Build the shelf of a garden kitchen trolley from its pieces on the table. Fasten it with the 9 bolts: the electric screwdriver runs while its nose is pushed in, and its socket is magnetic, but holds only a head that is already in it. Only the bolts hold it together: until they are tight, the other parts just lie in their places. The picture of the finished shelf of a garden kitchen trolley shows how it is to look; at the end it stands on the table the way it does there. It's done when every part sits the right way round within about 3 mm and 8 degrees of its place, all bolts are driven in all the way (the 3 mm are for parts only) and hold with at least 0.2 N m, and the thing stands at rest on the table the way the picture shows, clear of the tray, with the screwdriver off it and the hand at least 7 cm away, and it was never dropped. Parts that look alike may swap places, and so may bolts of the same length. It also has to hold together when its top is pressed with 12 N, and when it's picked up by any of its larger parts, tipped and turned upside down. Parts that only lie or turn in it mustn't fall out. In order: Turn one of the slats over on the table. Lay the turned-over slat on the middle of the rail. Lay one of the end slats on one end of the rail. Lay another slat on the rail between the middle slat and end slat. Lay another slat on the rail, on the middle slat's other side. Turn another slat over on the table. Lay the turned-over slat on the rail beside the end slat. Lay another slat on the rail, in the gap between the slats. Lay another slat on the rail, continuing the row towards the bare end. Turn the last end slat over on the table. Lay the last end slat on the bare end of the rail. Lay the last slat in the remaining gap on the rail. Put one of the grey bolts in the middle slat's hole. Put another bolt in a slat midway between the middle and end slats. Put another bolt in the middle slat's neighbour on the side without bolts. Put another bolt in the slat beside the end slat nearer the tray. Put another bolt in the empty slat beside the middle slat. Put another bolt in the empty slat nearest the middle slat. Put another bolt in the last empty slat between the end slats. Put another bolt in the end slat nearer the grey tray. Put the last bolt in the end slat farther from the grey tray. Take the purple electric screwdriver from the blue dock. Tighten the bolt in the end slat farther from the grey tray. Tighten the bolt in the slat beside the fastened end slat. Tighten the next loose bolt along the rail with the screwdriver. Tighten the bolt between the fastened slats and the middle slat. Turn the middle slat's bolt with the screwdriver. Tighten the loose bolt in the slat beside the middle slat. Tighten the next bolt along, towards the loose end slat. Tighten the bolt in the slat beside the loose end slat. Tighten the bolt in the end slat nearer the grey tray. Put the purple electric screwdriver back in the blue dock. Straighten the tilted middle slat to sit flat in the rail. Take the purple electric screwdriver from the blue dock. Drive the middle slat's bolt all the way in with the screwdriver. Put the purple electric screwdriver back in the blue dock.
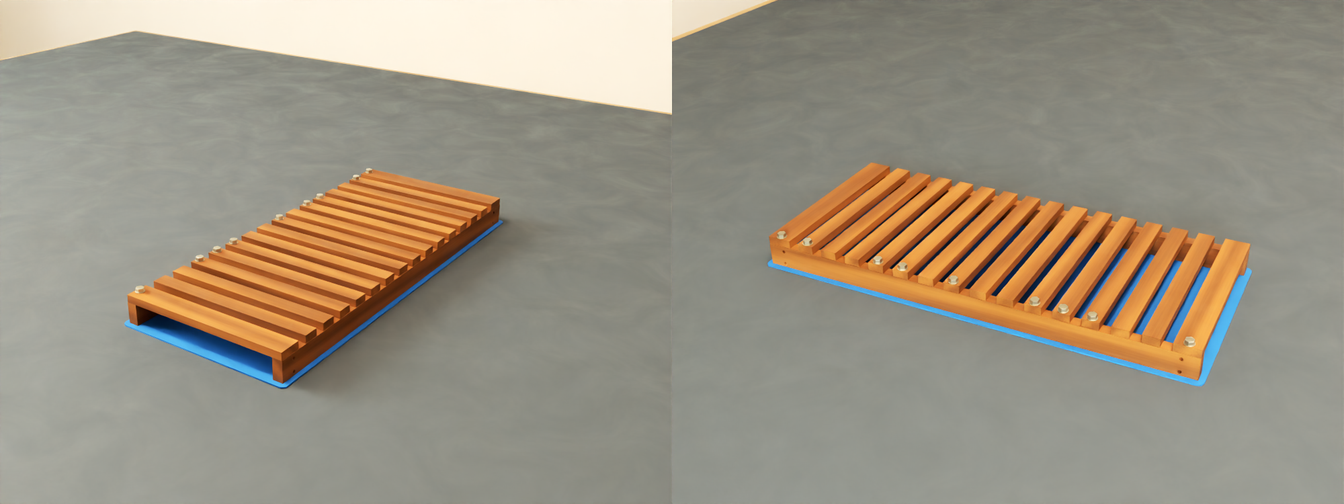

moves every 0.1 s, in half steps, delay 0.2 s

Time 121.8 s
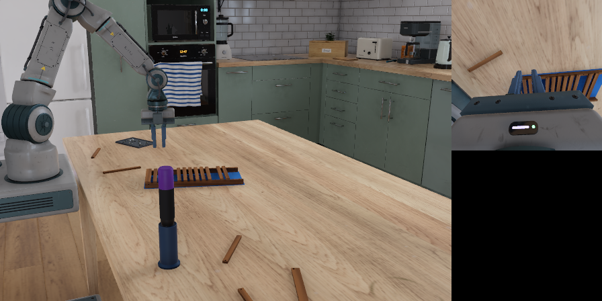C515 R439606654501600499599499511024e375488633

R420496570
R421498566500500500504
R418502560
R415508557500502503503
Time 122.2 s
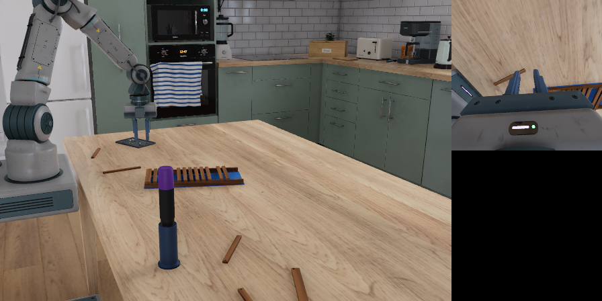C515 R422604669502600499599498511032e365487634

R415512552e459504517
R415516549500500500504
R411522548
R411526548501502501504
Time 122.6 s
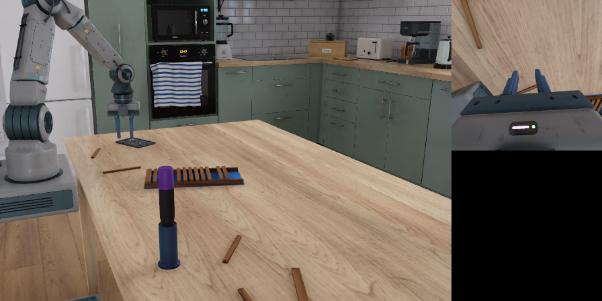C515 R404606681501600499600499509039e357488637

R411526548501502501500
R413524547500500500503
R422522542
R437518537
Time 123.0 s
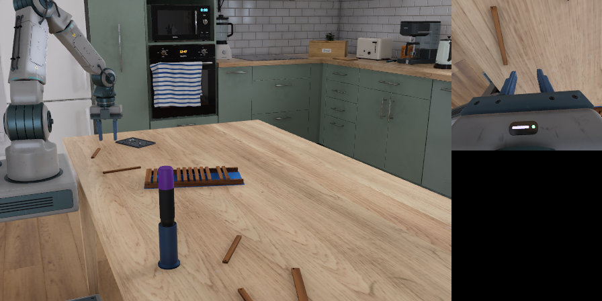C515 R385611691501600499600499509046e348491642

R457512525
R474508516
R489504509
R497500503
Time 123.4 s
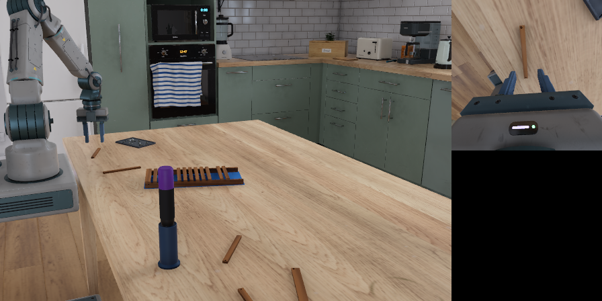C515 R373615698501600499600499509046e343493645

hold
hold
hold
hold
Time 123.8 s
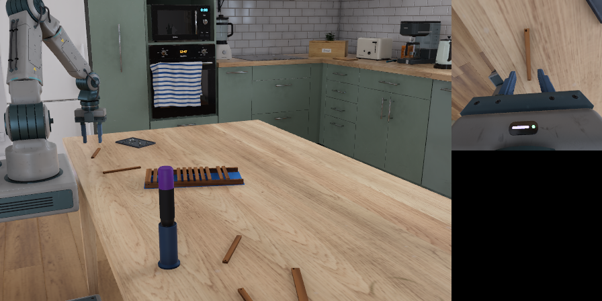C515 R373615699501600499600499509046e343493645

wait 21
R500500500500500500503
R500502503497502500500
R500504508493502499493
R500508517484500499500
R501512525476500499492
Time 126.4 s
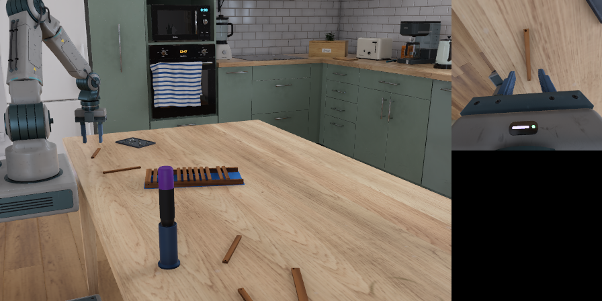C515 R373615700501600497600499508043e342495647

R501516531470502497500
R498518534466502495495
R497518535465502497500
R499518535463500498495
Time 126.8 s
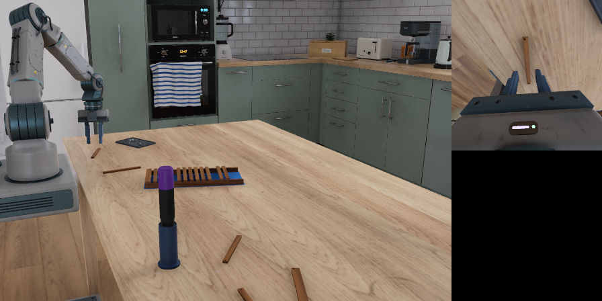C515 R373618706503597476600499508030e339506660

R501518534466500498500
R499520533466502498500
R501520528472502498500
R502520521477502498500
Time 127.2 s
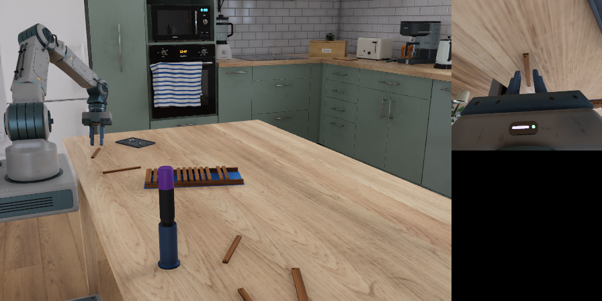C515 R372622714504588452600499507025e339523674

R500514511487500499500
R500514506494500500503
R500510500
R500508500500500500495
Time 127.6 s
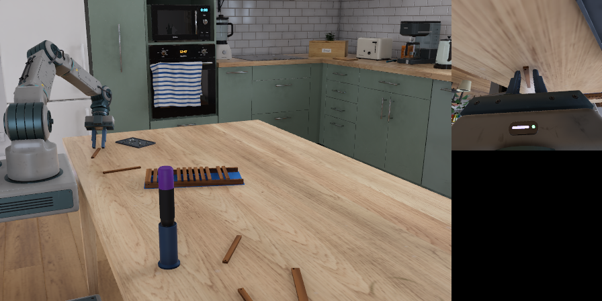C515 R373626717505582442600499507028e341534680

hold
hold
hold
hold
hold
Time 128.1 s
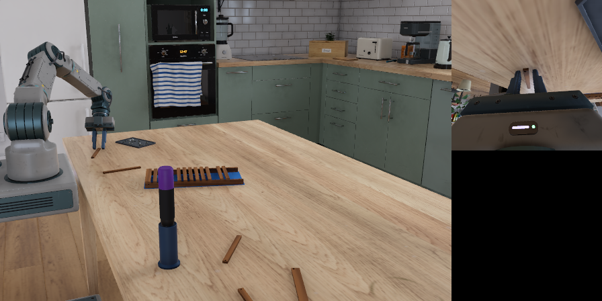C515 R373626717505581442600499507024e342534680

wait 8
R499502499
R499500501500500500486
hold
R500500500
hold
hold
hold
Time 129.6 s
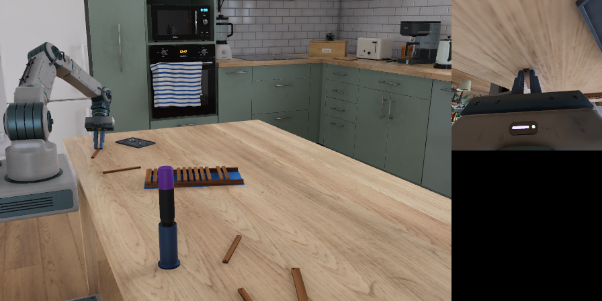C515 R372626717505581442600499507011e341534680

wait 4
R500496500504500501500
R499490499507498501500
R497480497513494501500
R497472497521492501500
R496462499528490502500
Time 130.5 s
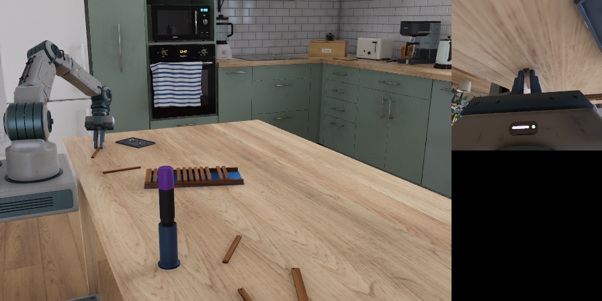C515 R372625717505583445600499508011e341530678

R494458497533486506500
R493458496536484506500
R494460494536486506500
R494464497534486508500
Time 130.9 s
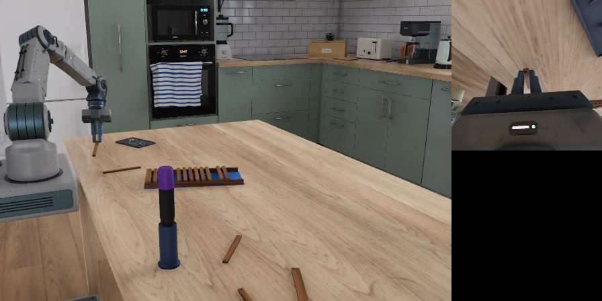C515 R371617717506593464599499516011e339513667

R494466497536486509500
R494466497536486509500
R494468497534486510500
R496470499533486512500
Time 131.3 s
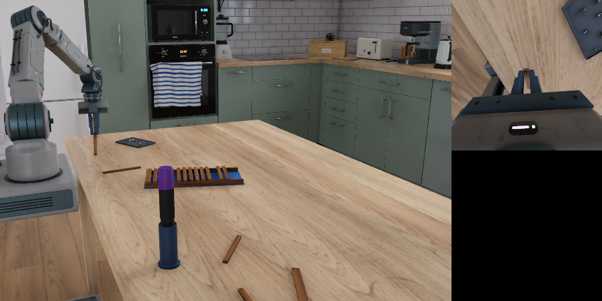C515 R370609716504599491597499526011e342499653

R496472499534486513500
R494472497534486513500
R493474499533486515500
R493476499532486516500
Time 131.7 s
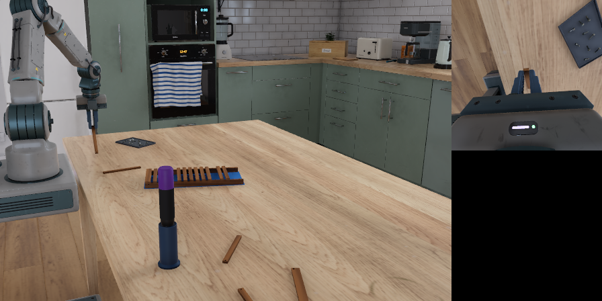C515 R369603715495599516593499536011e350490640

R494478497532486516500
R493480499533486518500
R493484499533486518500
R494486497532486519500
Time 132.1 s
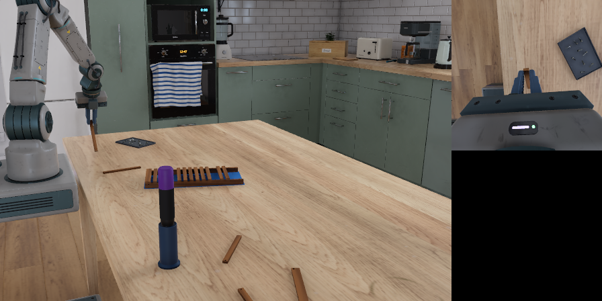C515 R367598715482591537589499545011e360485631

R496488499530484520500e530502495
R494492500530484520500
R492496500530486520500
R492500500529486522500
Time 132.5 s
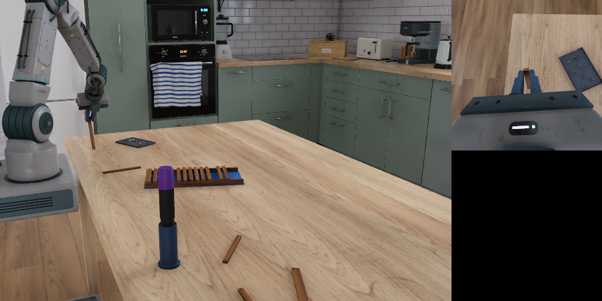C515 R366596715465577554584500554011e367485629

R493502502530486523500
R494506500529486522500
R497506494526486522500
R504508487520488519500
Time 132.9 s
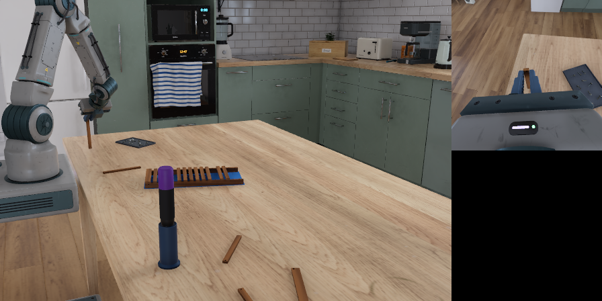C515 R365596715449557564578500562011e374490636

R514510480514492514500
R525512471504496504500
R534516464494498494500
R539520462487498488500
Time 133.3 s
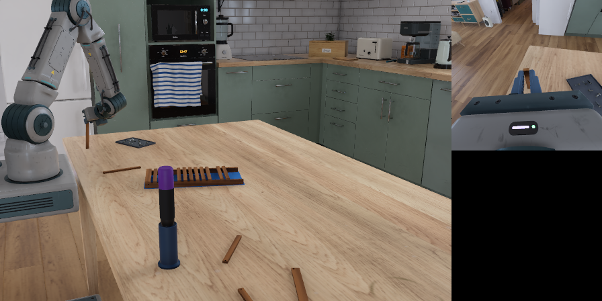C515 R366598712439542567574500568011e382494641

R539524462480498481500
R533530465475500477500
R530532468474500472500
R527534468471500472500
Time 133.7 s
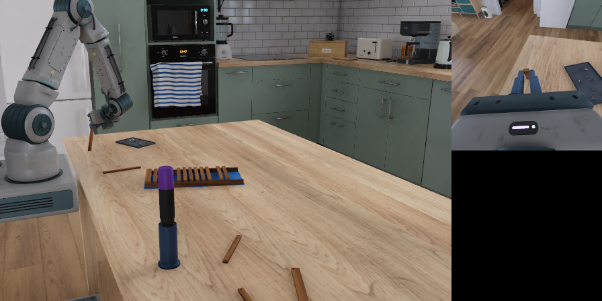C515 R374602704443555561573500569011e381492637

R526534472471500472500
R523534475471500472500
R522534480471500470500
R519534483471500470500
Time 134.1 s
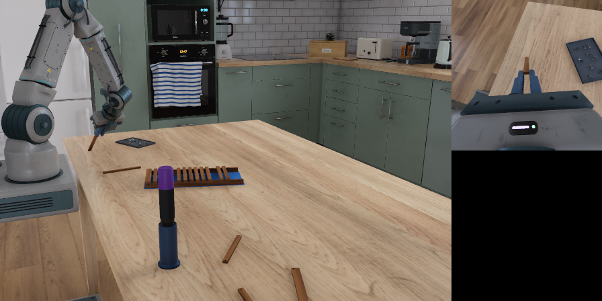C515 R380609697455576548573500569011e376489635

R517534483471500472500
R514536486471500472500e458506529
R511536488472500471500
R505534491472500474500
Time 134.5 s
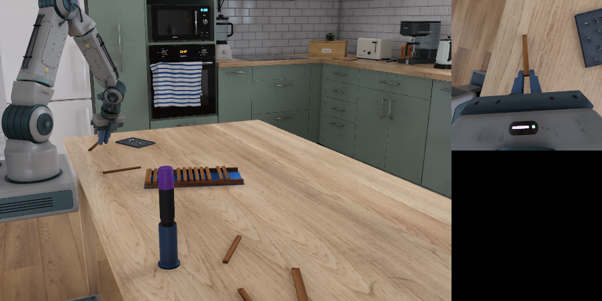C515 R384616693472591530573500569011e370490638

R505536491472500474500
R507534496477500475500
R504530498480500478500
R503522500484500485500
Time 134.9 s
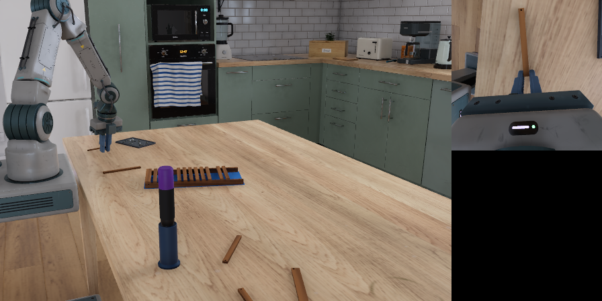C515 R386624692490599511572499569011e359494647

R500514497488500489500
R500508497
R500502497497500497500
hold
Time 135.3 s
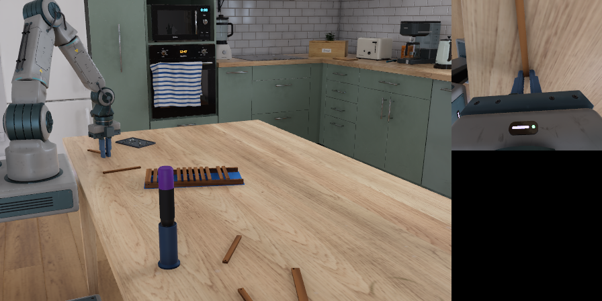C515 R386627692501600501572499569011e352498652

hold
hold
R501502499500500500506
hold
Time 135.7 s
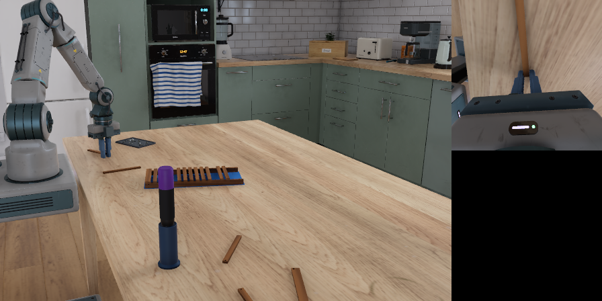C515 R386627691501600500572499569011e351498653

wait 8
R499500499
R499496499
R493488504500500500505
R485478516
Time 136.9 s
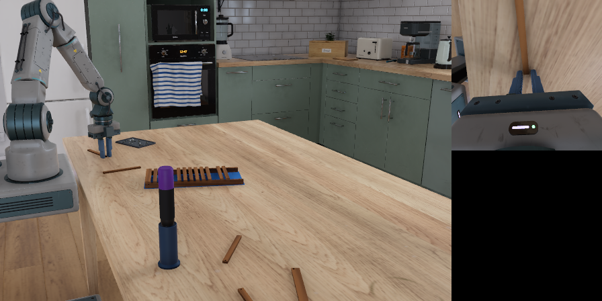C515 R386627691501600500572499569017e351498652

R474476528
R463480539
R461486541500500500503
R468490531
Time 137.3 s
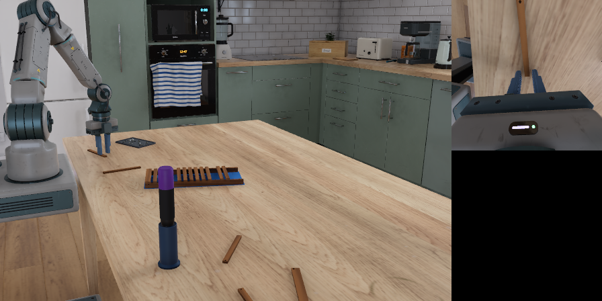C515 R382623695501600500573499569022e347497651

R481494517
R492498509
hold
hold
